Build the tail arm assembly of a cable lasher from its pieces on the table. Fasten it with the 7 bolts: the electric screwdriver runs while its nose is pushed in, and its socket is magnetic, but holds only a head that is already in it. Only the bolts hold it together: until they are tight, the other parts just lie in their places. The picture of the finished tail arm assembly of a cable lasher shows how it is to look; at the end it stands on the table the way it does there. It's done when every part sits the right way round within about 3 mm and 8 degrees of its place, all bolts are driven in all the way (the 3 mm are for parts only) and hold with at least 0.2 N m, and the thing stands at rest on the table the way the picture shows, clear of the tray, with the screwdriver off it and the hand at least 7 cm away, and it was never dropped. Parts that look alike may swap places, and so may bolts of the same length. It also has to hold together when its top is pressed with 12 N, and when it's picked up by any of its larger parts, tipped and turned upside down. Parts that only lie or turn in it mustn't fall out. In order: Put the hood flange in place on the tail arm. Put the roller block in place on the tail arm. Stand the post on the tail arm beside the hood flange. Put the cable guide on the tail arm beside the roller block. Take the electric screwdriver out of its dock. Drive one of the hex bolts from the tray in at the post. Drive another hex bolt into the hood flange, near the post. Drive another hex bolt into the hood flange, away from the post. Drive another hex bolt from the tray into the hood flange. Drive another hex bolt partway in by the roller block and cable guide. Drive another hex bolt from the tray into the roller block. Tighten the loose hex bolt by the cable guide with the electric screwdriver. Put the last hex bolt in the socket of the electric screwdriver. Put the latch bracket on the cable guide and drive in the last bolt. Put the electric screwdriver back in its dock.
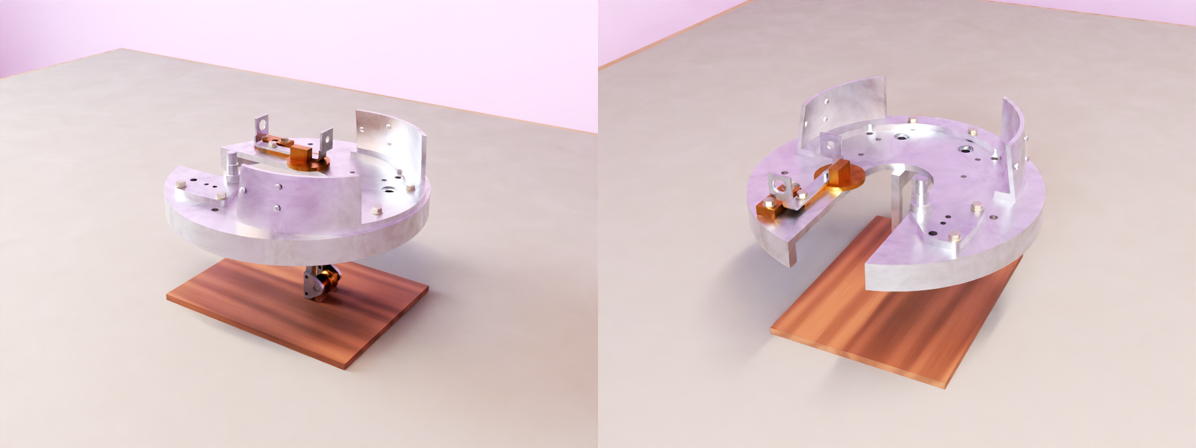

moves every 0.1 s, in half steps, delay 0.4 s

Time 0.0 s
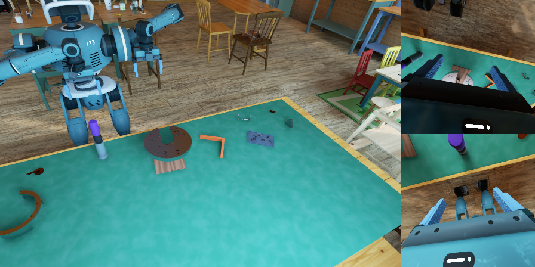C541 R381648478497600500410497456110e315609448 L444637524500600502589499546110e470587593

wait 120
R500494500 L500494500
R500480500e500480500 L500480500e500480500
R500464500e500462500 L500464500e500462500
R500452500e500450500 L500452500e500448500
R500448500e500448500 L500448500e500446500
R500448500e500446500 L500448500e503446499
R500456500 L500456500e503454499
R500472500 L500472500
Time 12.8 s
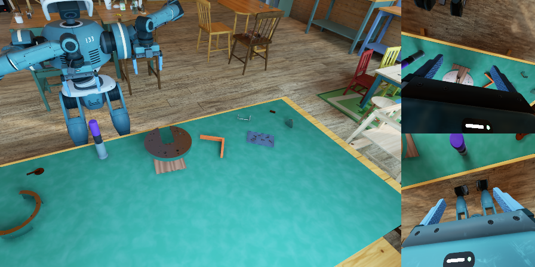C541 R381643478497600500410497456110e315605448 L444632524500600502589499546110e470583593

hold
hold
L500498500
hold
R500498500
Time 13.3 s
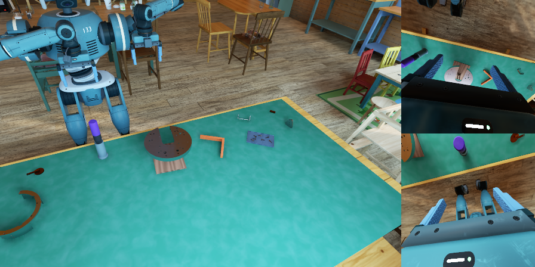C541 R381632478497600500410497456110e315593448 L444621524500600502589499546110e470571593

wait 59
R498500499500500500465
R494506494500504500500
R487512486500510500500e476494498
R475526466500522500500e456490497
R467538448500534500500
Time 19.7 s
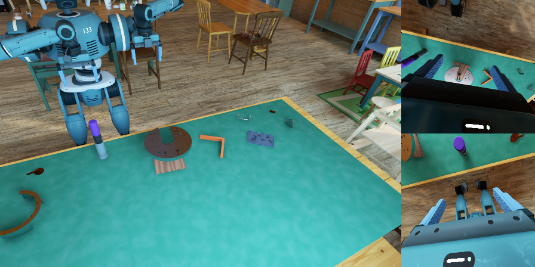C541 R381632477497600500410497456110e315593448 L444621524500600502589499546110e470571593

R455548437500542500500
R447554434500546500500
R443552434500546500500
R443552434500546500500
R445554433500546500500
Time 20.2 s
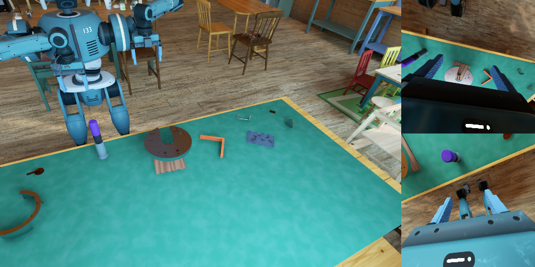C541 R375638469497600501403497474075e307593447 L444621524500600502589499546110e470571593

R448556433500548500500e441522509
R447556434500548500500 Le500500500
R445558433499546502500e449522513
R445558429499546502500 L500500500
R447550423498546499500
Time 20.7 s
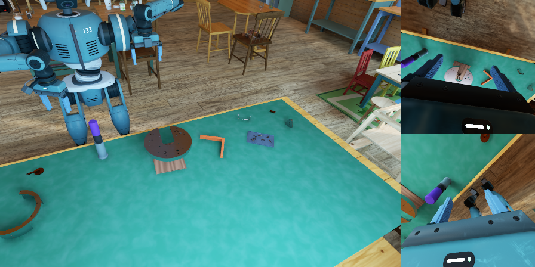C541 R360653452498600502401498516075e288602447 L444621524500600502589499546110e470571593

R446552425498548499500
R446554427500546500500
R448552433500546500500
R447550434499546502500
R446552436497548501500
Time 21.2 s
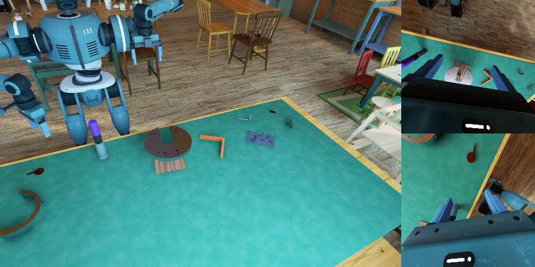C541 R346667434499600503417498556075e275608450 L444621524500600502589499546110e470572593

R443554433498548499500
R443554433500546500500
R447552434500546500500
R452552437500544500500
R457550442498540499500
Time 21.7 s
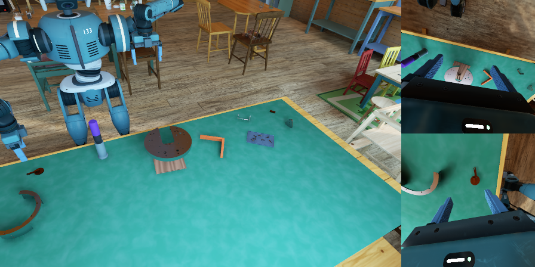C541 R332681416500600503449497586075e270613453 L444621524500600502589499546110e470572593

R467536457497528501500
R480520473497518501500
R492508489
R497502496500502500500
hold
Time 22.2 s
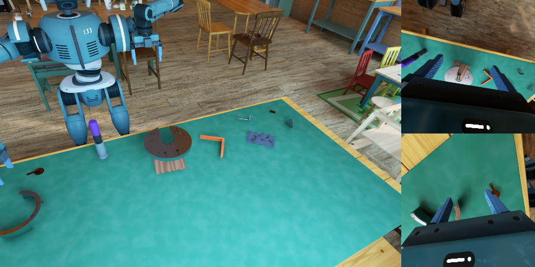C541 R320695400501600503486497599075e271619453 L444621524500600502589499546110e470572593

hold
hold
B504503500
B514511501
B525519503
R505502498 B531524504
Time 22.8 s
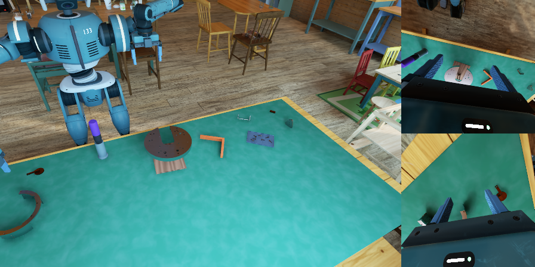C541 R318697398501600503491497600075e272620452 L444621524500600502589499546110e470572593

B531523503
B523518502
B511508501
hold
hold
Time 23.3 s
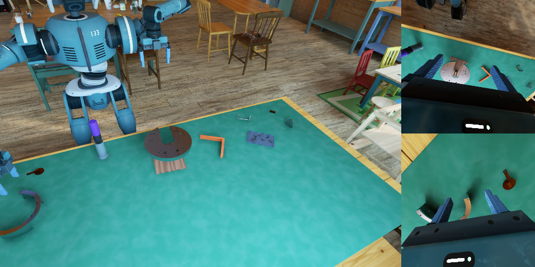C541 R331697391501600503490497599075e283620447 L457621519500600502589499546110e479572589

hold
hold
hold
hold
hold
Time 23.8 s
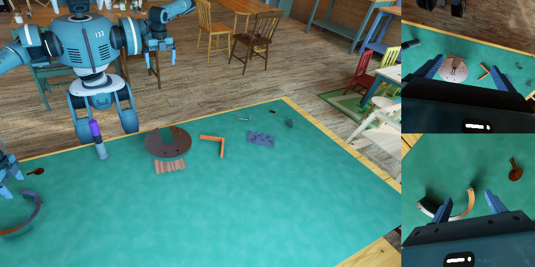C541 R336697389501600503490497599075e290620443 L461621517500600502588499547110e486572586

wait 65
R502500501500500500460
R504500505500500500460
R508504507500502500460
R510512508500502500466
R510522508
R506530506
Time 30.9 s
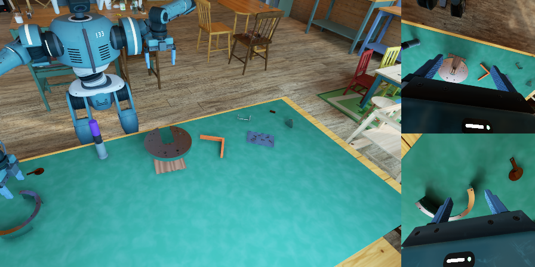C541 R336697389501600503490497599071e290620443 L461621517500600502588499547110e486572586

R504534502
R504534502
R502530501
R502524501
R500516500
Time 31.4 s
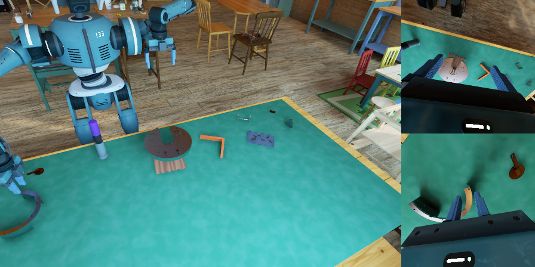C541 R338701391501600503491497600028e291622443 L461621517500600502588499547110e486572586

R500510500
R500506500
hold
hold
hold
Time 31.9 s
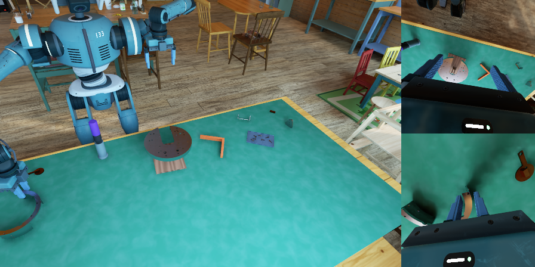C541 R339708391501600503491497600028e293625443 L461621517500600502588499547110e486572586

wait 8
R498500499
R498500499500500500472
hold
hold
hold
hold
hold
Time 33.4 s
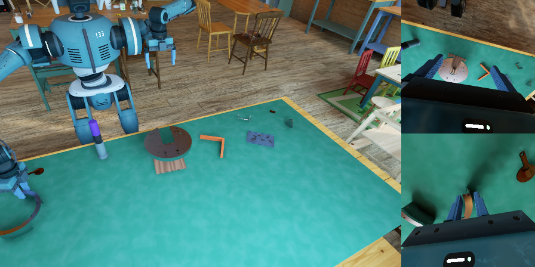C541 R339709391501600503491497600027e293626443 L461621517500600502588499547110e486572586

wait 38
R500498500
R500494500
R499486502501500498500
R503470504502502496500
R510454510504506493500
R525440521509510487500
R536428534516516479500
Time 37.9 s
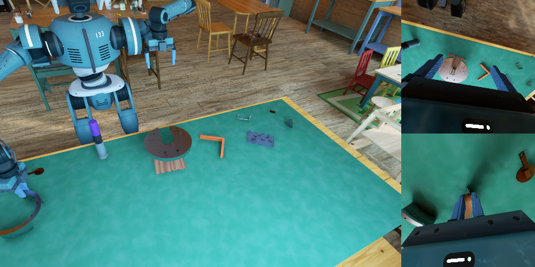C541 R339708391501600503491497600016e293626443 L461621517500600502588499547110e486572586

R546420546522520473500
R551418553528522470500
R556420556531522469500
R558420557532524470500
R558418557533522473500
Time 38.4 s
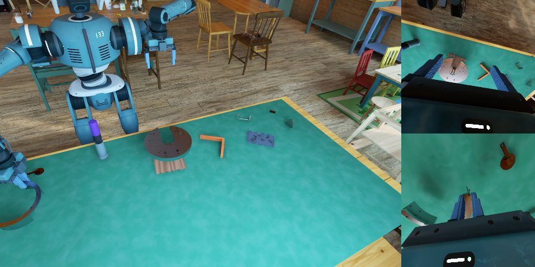C541 R343696395511599510498490600016e289621444 L461621517500600502588499547110e486572586

R560418558533522473500
R560418560535520474500e487490507
R558420561537520475500
R554416555537518475500
R552416551539516475500
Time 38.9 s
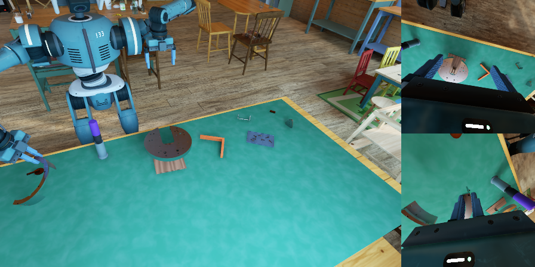C541 R358674411539587531512462592016e284619446 L461621517500600502588499547110e486572586

R554412552540516476500
R554412555540514476500
R554414555540512476500
R554416552542510477500
R554414552543508480500
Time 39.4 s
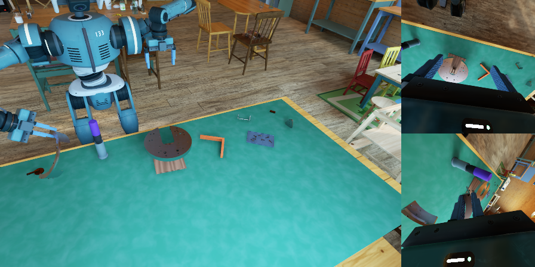C541 R373651426563562547514431571016e281618447 L461621517500600502588499547110e486571586

R553414554543508480500e506504497
R553422554544506478500
R554434552546504479500
R549470548543502480500
R542508544537500482500
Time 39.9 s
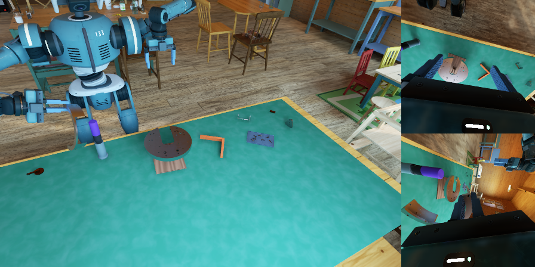C541 R388628440577528557505408538016e282620447 L461621517500600502588499547110e486571586

R532542533528500486500
R523560524521500491500
R513554514515500494500
R508536507
R504516502501500498500
